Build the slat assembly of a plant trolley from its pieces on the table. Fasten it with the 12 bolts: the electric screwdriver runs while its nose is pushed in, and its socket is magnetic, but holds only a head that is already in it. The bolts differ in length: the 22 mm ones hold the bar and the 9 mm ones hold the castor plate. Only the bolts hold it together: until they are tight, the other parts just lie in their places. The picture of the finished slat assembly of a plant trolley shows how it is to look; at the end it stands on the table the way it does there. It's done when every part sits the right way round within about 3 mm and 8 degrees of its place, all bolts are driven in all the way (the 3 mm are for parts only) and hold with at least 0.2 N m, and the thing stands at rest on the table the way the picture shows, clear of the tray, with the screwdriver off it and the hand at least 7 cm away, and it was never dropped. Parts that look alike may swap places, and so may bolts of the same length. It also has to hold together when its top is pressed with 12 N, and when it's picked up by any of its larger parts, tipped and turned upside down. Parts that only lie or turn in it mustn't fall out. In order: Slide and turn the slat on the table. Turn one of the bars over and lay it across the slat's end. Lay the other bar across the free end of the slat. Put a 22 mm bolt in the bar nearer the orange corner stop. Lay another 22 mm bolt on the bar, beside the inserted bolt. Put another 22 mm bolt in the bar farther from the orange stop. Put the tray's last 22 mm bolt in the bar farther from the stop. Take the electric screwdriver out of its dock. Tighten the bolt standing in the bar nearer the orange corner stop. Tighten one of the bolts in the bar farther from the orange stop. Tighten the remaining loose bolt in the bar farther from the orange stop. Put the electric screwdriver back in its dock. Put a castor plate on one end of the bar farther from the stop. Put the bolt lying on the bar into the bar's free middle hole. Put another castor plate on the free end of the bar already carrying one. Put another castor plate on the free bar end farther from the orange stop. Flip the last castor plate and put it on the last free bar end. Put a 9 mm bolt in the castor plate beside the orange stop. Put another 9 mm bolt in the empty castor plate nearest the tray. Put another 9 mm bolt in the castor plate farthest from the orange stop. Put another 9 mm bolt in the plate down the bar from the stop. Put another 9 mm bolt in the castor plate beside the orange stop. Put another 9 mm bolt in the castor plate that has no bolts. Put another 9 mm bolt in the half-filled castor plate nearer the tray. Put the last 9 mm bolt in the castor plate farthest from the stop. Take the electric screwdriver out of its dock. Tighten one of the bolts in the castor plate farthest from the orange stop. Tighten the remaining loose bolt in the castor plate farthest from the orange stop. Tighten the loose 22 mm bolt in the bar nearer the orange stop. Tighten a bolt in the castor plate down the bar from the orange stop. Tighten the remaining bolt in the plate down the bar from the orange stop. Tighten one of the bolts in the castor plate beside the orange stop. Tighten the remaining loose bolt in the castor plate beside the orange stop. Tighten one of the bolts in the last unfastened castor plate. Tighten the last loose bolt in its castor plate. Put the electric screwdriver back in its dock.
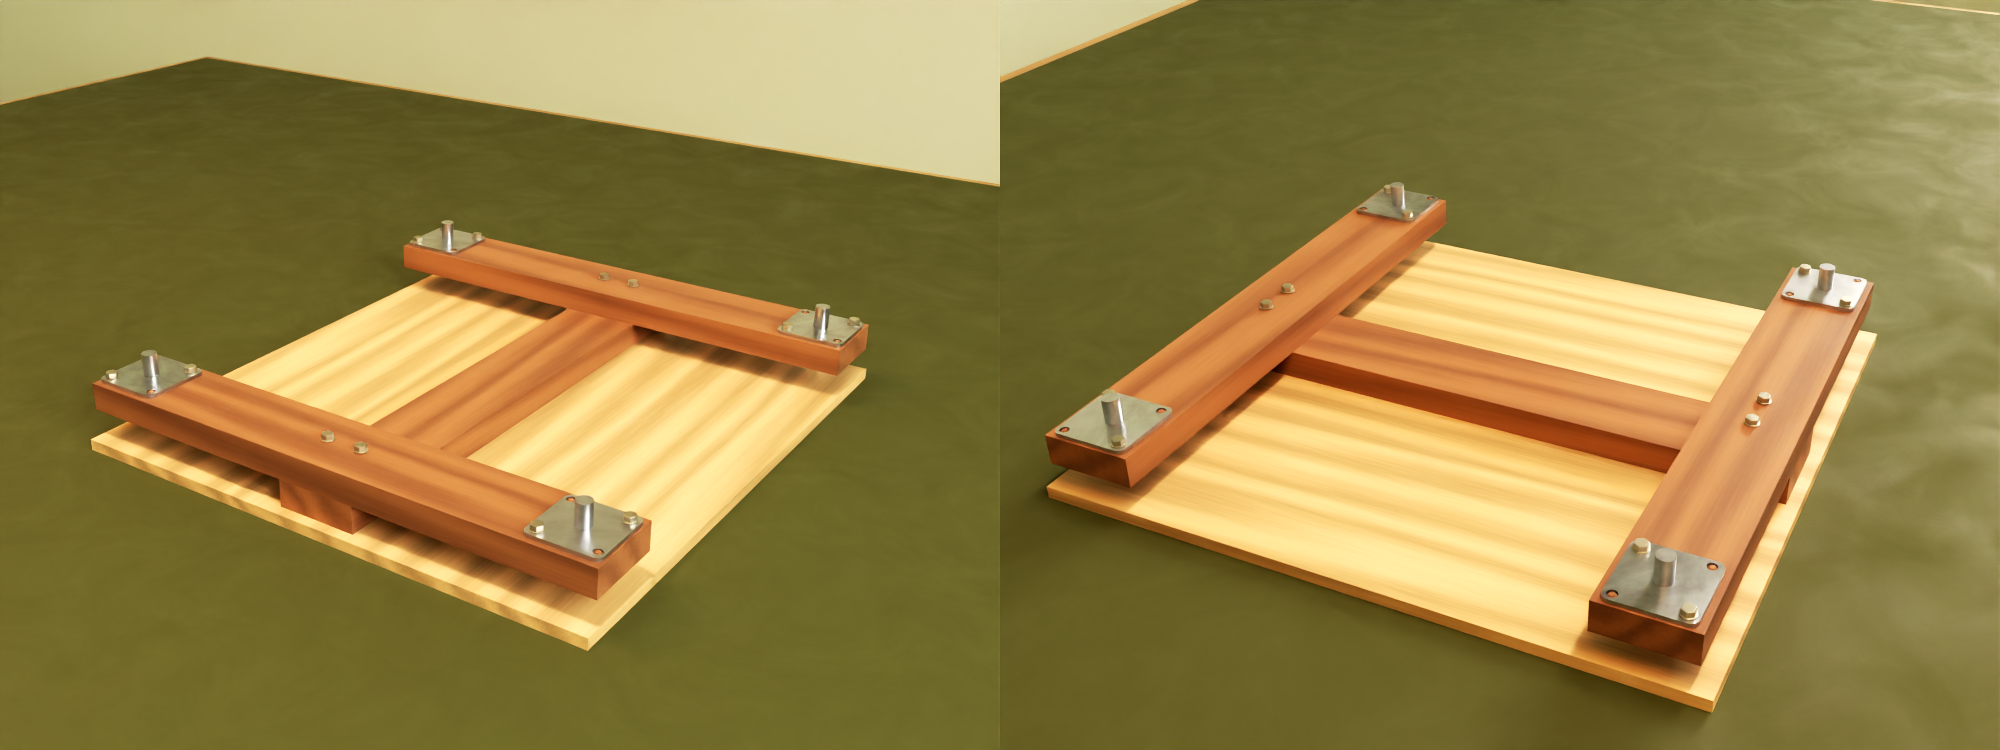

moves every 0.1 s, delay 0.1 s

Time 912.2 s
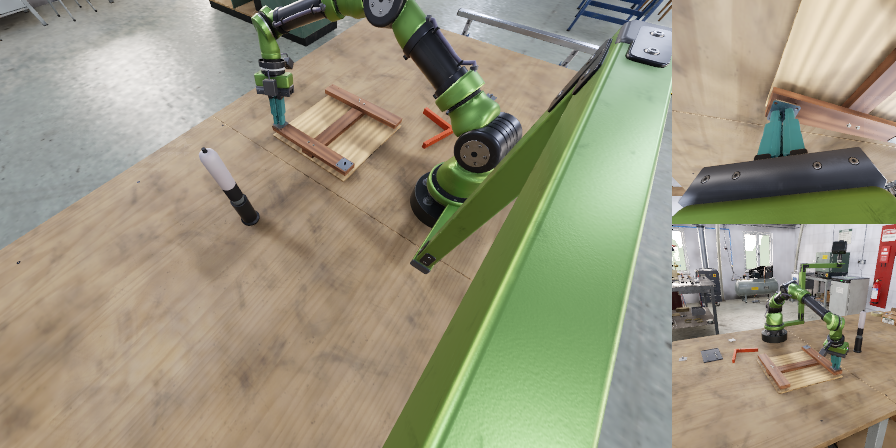C562 R455619404496596471599500484007e523541385

R500502500
R500502501
R500502500
hold
hold
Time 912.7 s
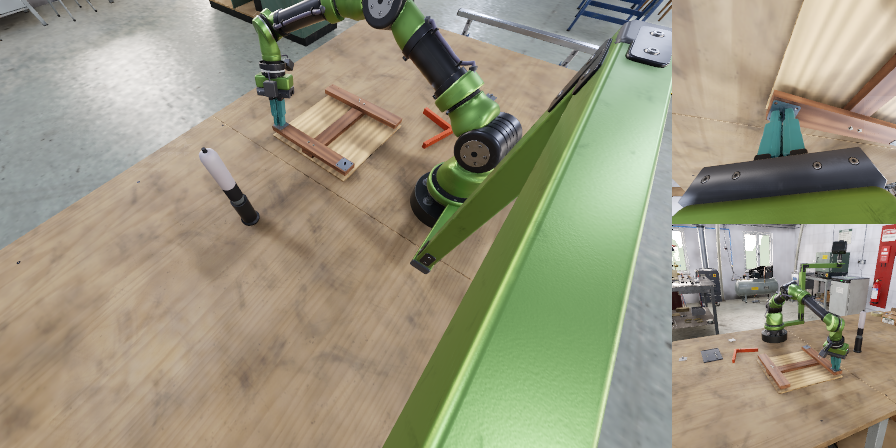C562 R455620404496596472599500484007e523541385

hold
hold
hold
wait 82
R500500500499500500515
R500500500499500500513
